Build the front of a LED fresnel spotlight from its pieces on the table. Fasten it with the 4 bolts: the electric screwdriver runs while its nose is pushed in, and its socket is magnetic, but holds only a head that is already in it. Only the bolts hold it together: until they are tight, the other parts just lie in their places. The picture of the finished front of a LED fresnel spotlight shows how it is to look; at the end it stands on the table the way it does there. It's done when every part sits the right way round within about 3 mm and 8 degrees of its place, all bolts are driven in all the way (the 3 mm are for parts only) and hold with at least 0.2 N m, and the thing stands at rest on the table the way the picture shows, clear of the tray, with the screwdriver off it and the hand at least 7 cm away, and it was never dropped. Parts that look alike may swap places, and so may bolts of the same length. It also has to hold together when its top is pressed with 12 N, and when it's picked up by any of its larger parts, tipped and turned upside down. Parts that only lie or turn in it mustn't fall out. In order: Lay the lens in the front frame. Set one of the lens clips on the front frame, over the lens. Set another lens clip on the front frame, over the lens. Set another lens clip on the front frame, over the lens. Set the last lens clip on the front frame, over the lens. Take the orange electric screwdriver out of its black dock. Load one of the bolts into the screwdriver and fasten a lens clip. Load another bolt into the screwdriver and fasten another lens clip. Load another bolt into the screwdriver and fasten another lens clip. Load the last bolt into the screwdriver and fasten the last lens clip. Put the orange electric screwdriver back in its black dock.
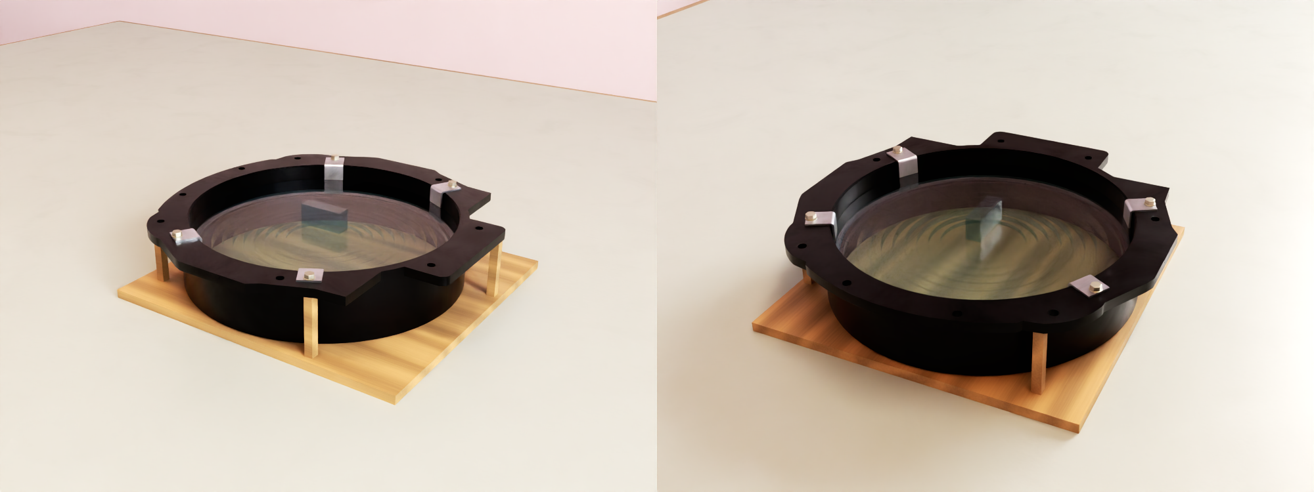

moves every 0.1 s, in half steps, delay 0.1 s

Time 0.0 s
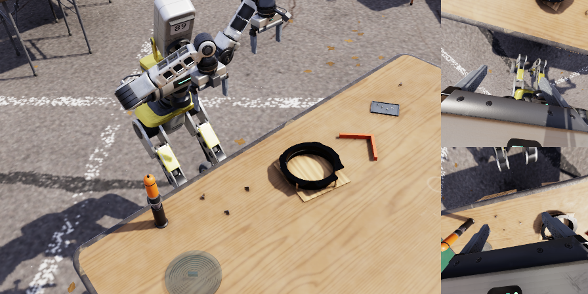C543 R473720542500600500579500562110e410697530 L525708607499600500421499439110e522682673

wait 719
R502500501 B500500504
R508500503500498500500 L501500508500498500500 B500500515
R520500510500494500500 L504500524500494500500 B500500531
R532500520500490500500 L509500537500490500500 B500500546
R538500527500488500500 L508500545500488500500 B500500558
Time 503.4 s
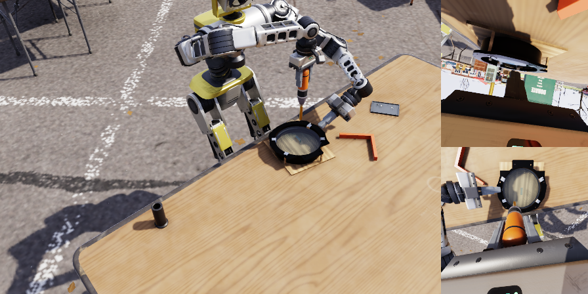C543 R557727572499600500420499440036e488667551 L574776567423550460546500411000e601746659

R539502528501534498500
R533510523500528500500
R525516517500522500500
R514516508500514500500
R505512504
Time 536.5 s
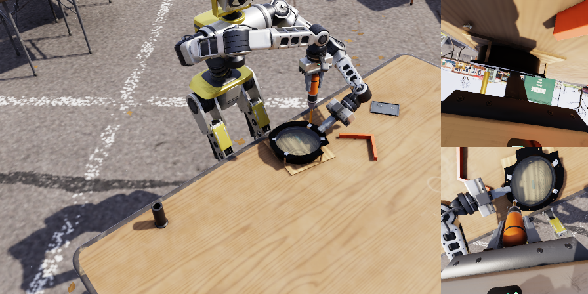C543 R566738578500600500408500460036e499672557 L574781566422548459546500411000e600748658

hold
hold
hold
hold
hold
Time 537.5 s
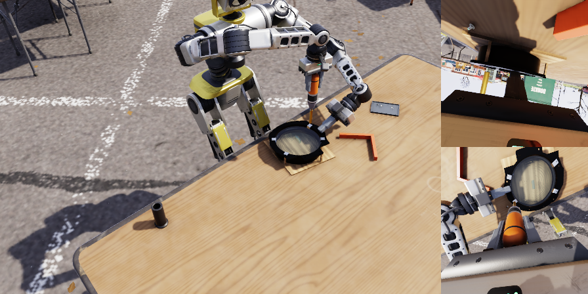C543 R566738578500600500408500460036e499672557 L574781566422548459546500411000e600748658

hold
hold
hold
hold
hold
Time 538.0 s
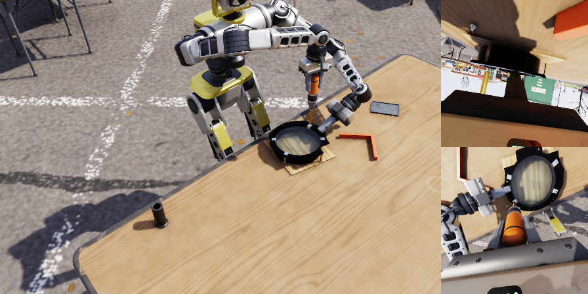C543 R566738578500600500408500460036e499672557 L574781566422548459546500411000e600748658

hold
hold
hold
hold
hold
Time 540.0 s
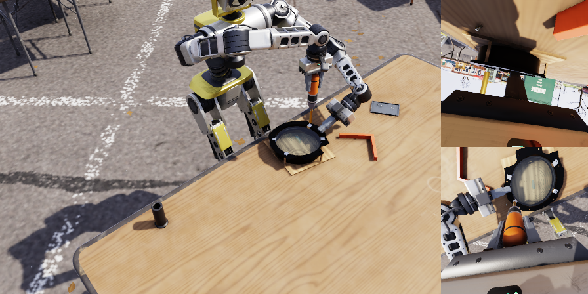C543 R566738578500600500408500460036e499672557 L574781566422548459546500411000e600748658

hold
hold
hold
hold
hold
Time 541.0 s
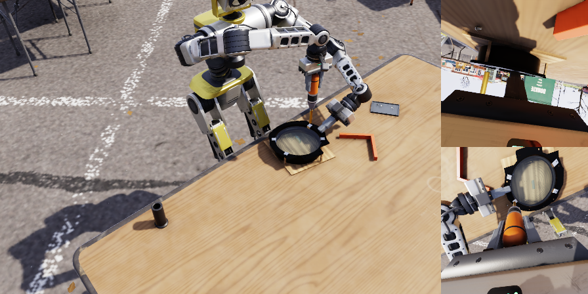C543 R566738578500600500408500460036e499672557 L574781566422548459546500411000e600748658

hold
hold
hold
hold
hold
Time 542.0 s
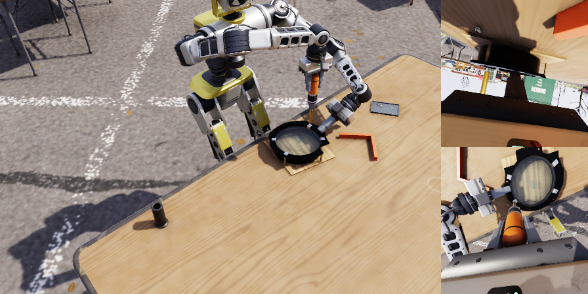C543 R566738578500600500408500460036e499672557 L574781566422548459546500411000e600748658

hold
hold
hold
hold
hold
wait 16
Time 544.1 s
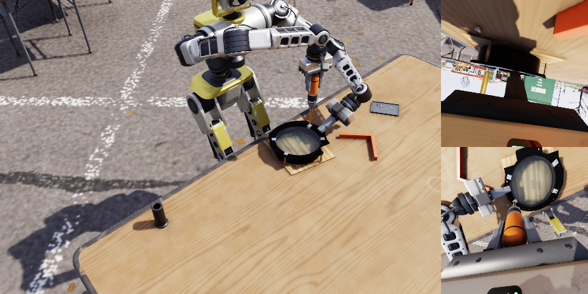C543 R566738578500600500408500460036e499672557 L574781566422548459546500411000e600748658

hold
hold
hold
hold
hold
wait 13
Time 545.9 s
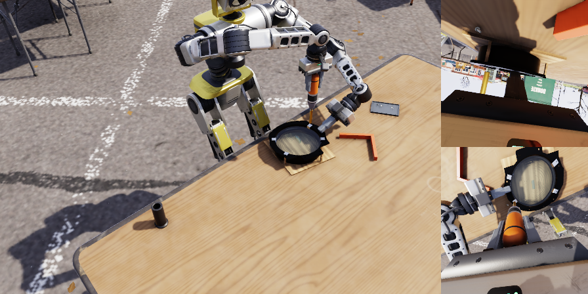C543 R566738578500600500408500460036e499672557 L574781566422548459546500411000e600748658

hold
hold
hold
hold
hold
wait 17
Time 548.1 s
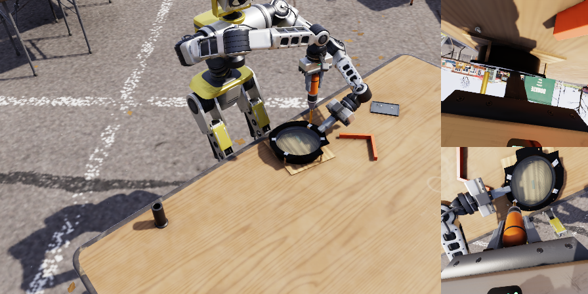C543 R566738578500600500408500460036e499672557 L574781566422548459546500411000e600748658

hold
hold
hold
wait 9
R500490500 L499508502
R498480499 L498500503504500498523
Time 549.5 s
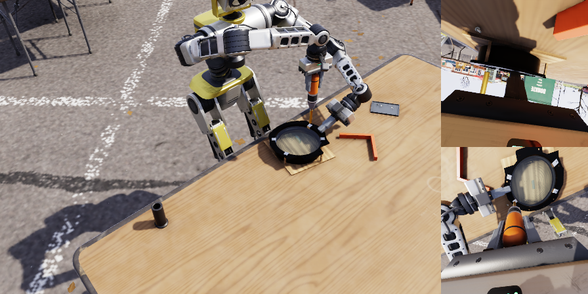C543 R566738578500600500408500460036e499672557 L574781566422548459546500411000e600748658

R489470491501498498500 L496490505508498493500
R477464484501494498500 L498478503511496489500
R455468470500486500500 L495478506517494485500
R436474458499480502500 L491488508522492482500
R425480449502476501500e424486458 L490494510524492478500
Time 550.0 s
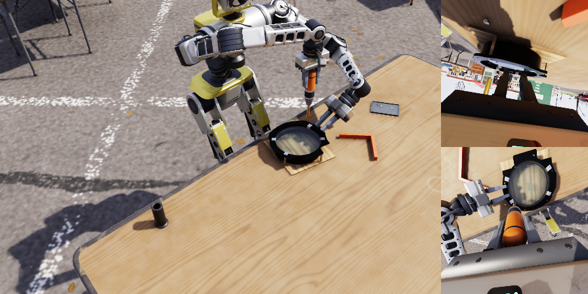C543 R561731575501600500411500455036e492669553 L573778567427557462549504413023e602744660

R422480444502476501500 L490494510526492477500
R422480444500476500500 L490494510524490476500
R423478445500476500500 L491494511524490476500
R424474448500476500500 L491494511523488477500
R425470449499476502500 L491494511521488476500
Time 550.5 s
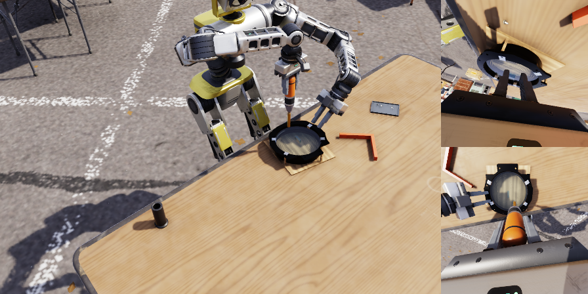C543 R540726560501600500423501436036e470667543 L570776570445579472558512419023e606736657

R428466449499476502500 L489496511521488476500
R431462446500476500500 L489494511521488476500
R432462444500476500500e430508496 L490494513520486475500
R433462443500476500500 L490494513520486475500
R437466444500478500500 L490494513520486475500
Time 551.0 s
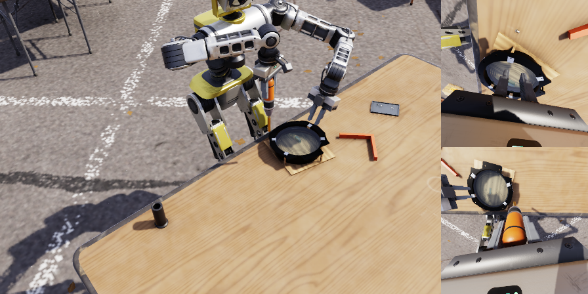C543 R521717545501600500440500420036e449670539 L567775573468593484570512429023e607730651

R442470445500478500500 L491494511518486474500
R453480456502482501500 L493496512515486474500
R468486470500490500500 L493498512514488475500
R484492485499494502500 L493506509513490480500
L495516506509492485500
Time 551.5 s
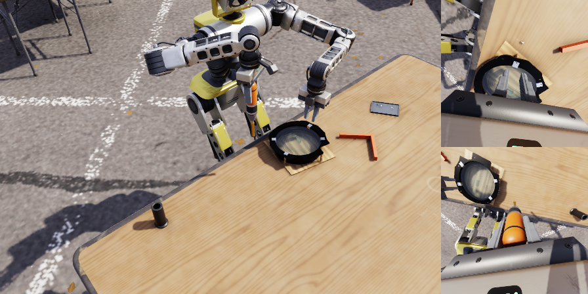C543 R507711533501600501455501411036e437674539 L565774577493600497580504441023e604726641

L498522503
L498520503
L499512502500500500500
hold
hold
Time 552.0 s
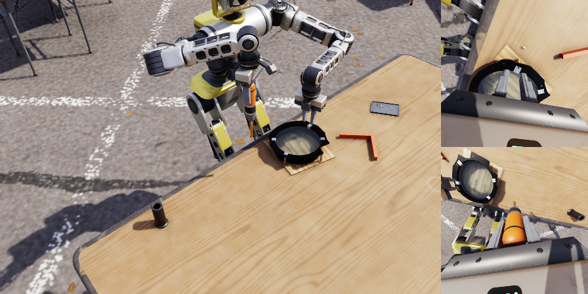C543 R506711532500600500456500410036e436674539 L564778578500600501583501444023e602727638

hold
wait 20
L500504500500506500500
L503510500500512500500
L504516498500518500500
L504518498499520502500
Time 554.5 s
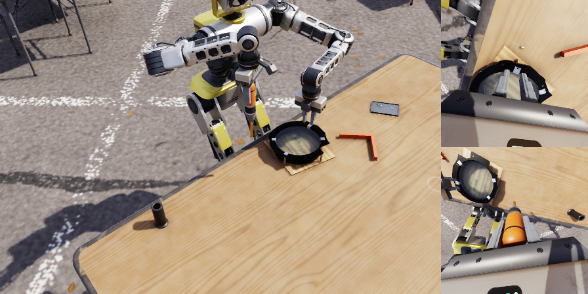C543 R506711532500600500456500410036e436674539 L565779577500600501579501439023e602727638

L501518498499518502500
L501516498500512500500
L501512498
hold
L500504500
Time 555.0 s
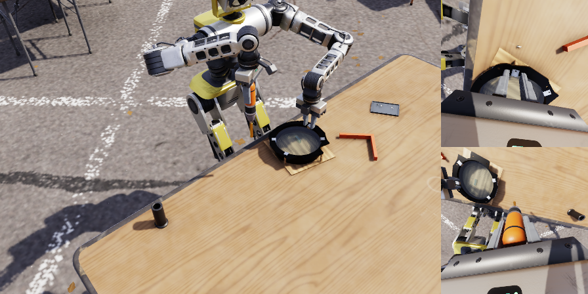C543 R506711532500600500456500410036e436674539 L565783577500600501571501430023e602728638

hold
R500498500
hold
L500504500500500500494
hold
L499504502500500500494
L499504502500500500494
hold
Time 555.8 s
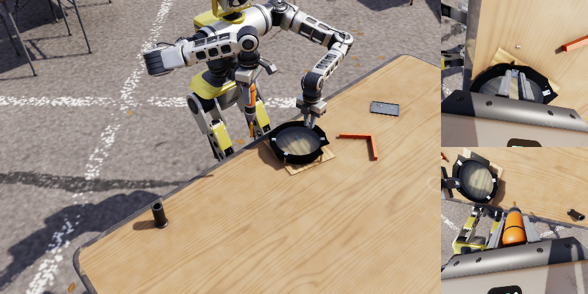C543 R506711532500600500456500410036e436674539 L565783577500600500572500430016e602728638

L499504502502500501495
hold
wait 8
L499502502
L499498502500498500500
L499496502500492500500
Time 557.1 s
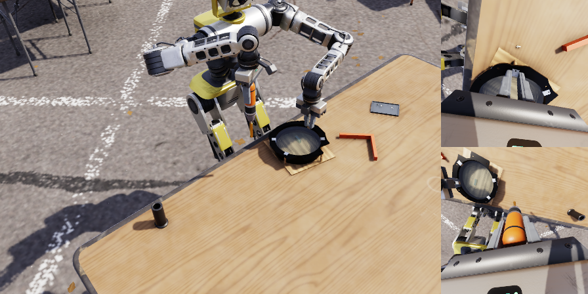C543 R506711532500600500456500410036e436674539 L565783577500600501571500430013e602728638

L499496502502486501500
L497498500502482501500
L496500502500480500500
L496500502500484500500
L499502502500490500500
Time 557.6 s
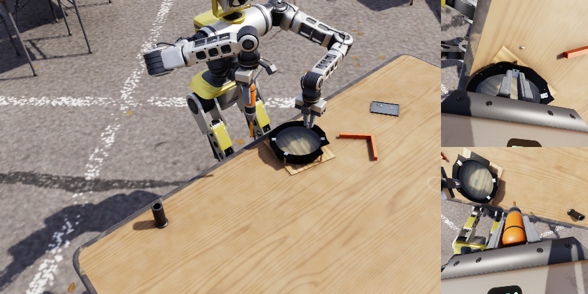C543 R506711532500600500456500410036e436674539 L565783577500600501581501441013e602729638

hold
L502502501
hold
hold
hold
L500500500500500500514
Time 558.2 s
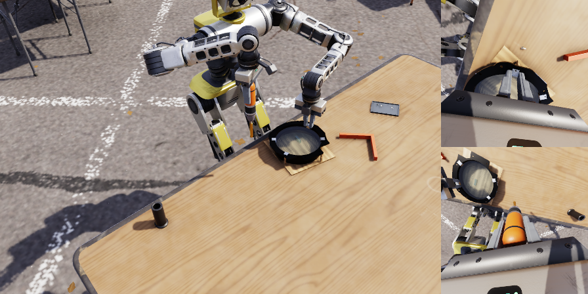C543 R506711532500600500456500410036e436674539 L565783577500600501583501444013e602729638

L500500500500500500509
L500500500
L499496502
L499488502
L500478500
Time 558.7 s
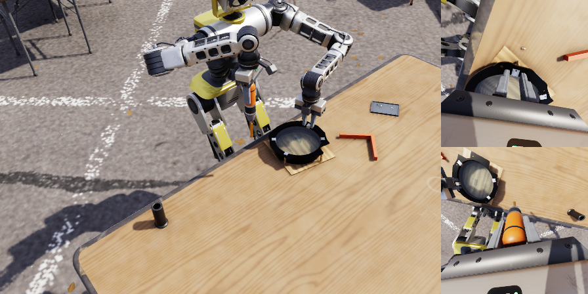C543 R506711532500600500456500410036e436674539 L564783577500600501583501444022e602729638

L500470500
L500472500
L500480500
L500490500
hold
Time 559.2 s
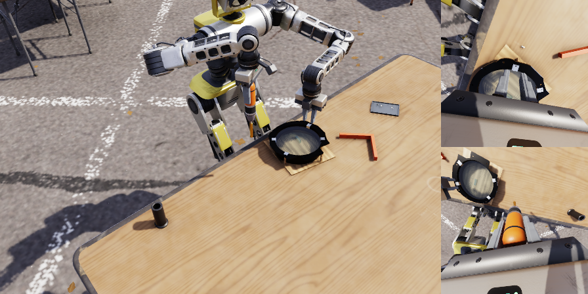C543 R506711532500600500456500410036e436674539 L565776577500600501583501444022e603726638

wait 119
L502496501500502500500
L502492501500506500494
L503490502500516500500
L506492505500526500494
L508496506500532500500
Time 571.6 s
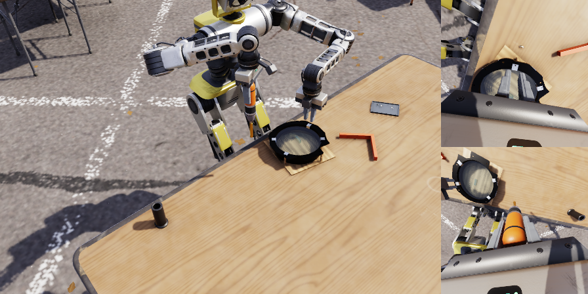C543 R506711532500600500456500410036e436674539 L565775578500600501579501439016e603725638

L508498506500534500500
L509500505500536500500
L511500506499536502500
L509502507499536502500
L508502506500536500503
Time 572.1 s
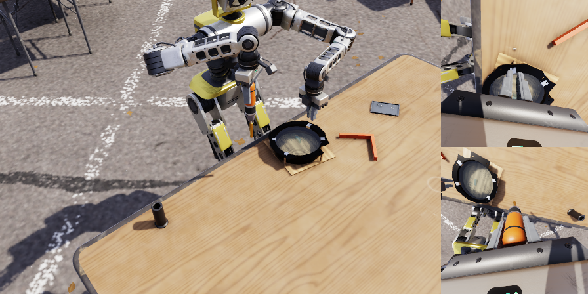C543 R506711532500600500456500410036e436674539 L567774579500600501556501417010e605724640

L508502506500536500500
L509502507500536500500
L509502507500538500496
L508502506500538500500
L508504506500536500500
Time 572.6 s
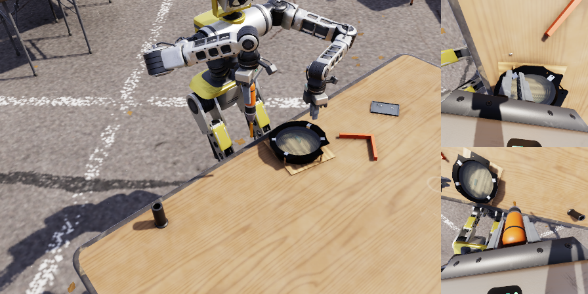C543 R506711532500600500456500410036e436674539 L570775581500600501524501403008e606723643

L508504506500536500500
L508504506500536500500
L508504506500536500500
L509504505500538500500
L511504506500538500500
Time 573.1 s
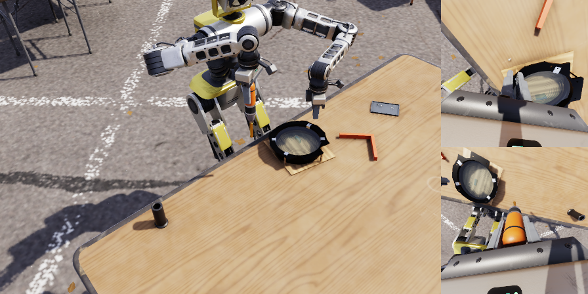C543 R506711532500600500456500410036e436674539 L572776582500600501493501400008e607722645

L509504507500536500500
L508504506500536500500
L509504505500536500500
L509506505500534500500
L506514505500530500500
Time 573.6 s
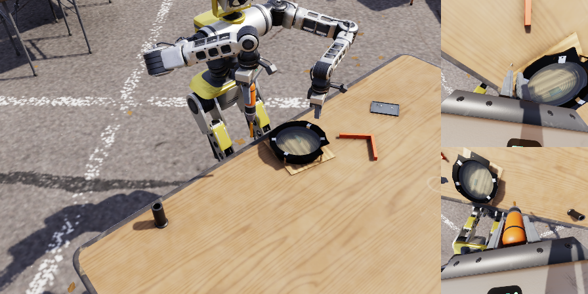C543 R506711532500600500456500410036e436674539 L575777584500600500455500411008e608721647

L505524504500524500500
L503536502500514500500
L502544501500506500500
L499540502
L500526500
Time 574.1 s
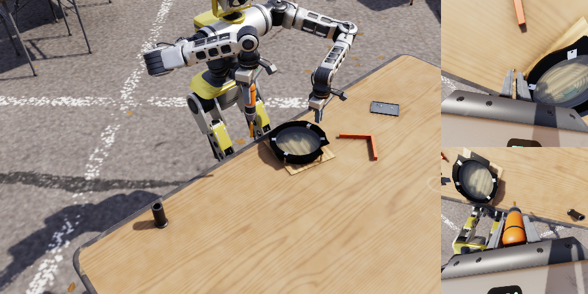C543 R506711532500600500456500410036e436674539 L576785585500600501439500420008e608724648

L500512500
hold
hold
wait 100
L499500502497500498500
L500502500493500492500
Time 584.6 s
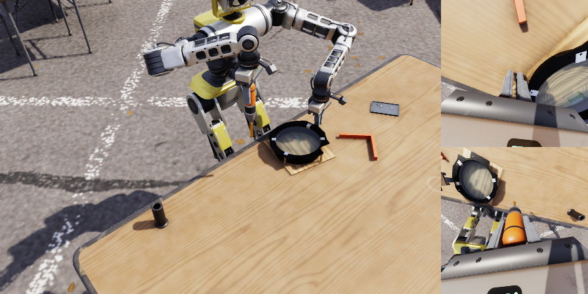C543 R506711532500600500456500410036e436674539 L576788585500600501440500420008e608726648

L502502501491498485500
L502502501486496479500
L502502501482496474500
L500502500481496472500
L498500499481498472500
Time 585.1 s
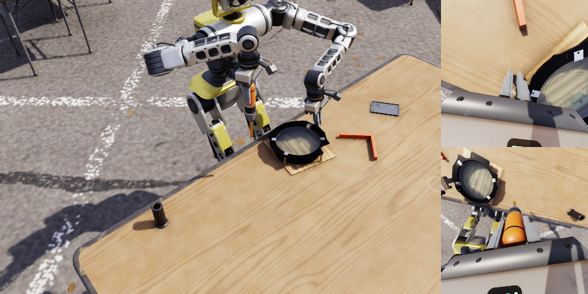C543 R506711532500600500456500410036e436674539 L576789585515598490441501419008e608726649

L500502500481498472500
L502502501481496475500
L500504500482496478500
L500510500488498483500
L499518502495500491500
